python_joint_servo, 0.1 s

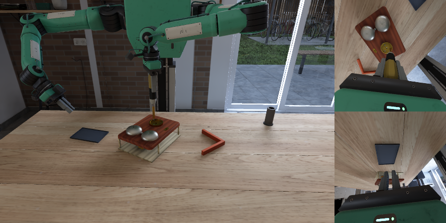R joints 56 85 -87 108 -56 52 -91, 420 -388 129, 1 65 -76, -100 1 0, 10. L joints 92 18 -100 117 87 -81 30, 424 -6 237, -1 1 -100, -93 -37 0, 28. Torso joints 701. Base. Camera 1284 92 537, -90 -4 -43, -4 100 -1
right.servo_j([0.972, 1.479, -1.519, 1.880, -0.977, 0.902, -1.585])
right.gripper.move(0.010)
left.servo_j([1.599, 0.318, -1.748, 2.038, 1.523, -1.413, 0.525])
left.gripper.move(0.028)
torso.move(0.701)
base.move(0.000, 0.000, 0.000)

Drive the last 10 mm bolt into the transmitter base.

left.servo_j([1.595, 0.322, -1.751, 2.035, 1.517, -1.410, 0.521])
left.gripper.move(0.000)
